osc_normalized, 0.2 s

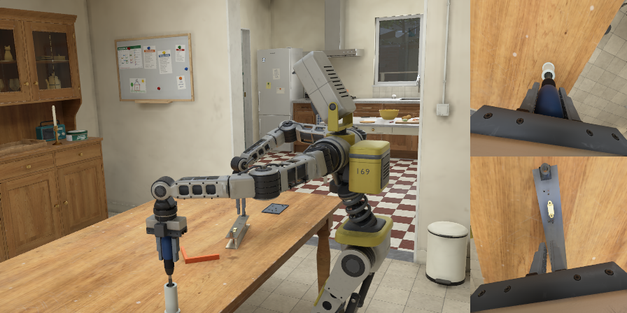R 473 4 875, 1 -1 -100, 93 37 1, 10. L 361 637 941, 0 0 -100, -98 -17 0, 37. Base. Camera -454 1612 1481, 50 -85 -19, -87 -50 -4

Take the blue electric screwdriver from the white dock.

[0.023, -0.277, 0.063, 0.002, 0.011, 0.075, 0.82, 0.007, -0.021, 0.239, 0.000, 0.000, 0.000, 0.52, 0.000, 0.000, 0.000]
